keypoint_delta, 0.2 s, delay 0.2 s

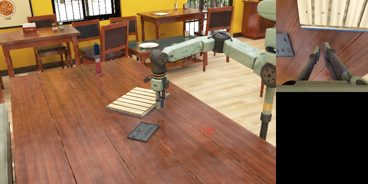R 78 638 1322, -1 100 -1, 48 2 88, 11. Base. Camera 690, -2 39 92, 100 5 0

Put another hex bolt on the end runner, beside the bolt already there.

R471500409506501499505500499 B500500500
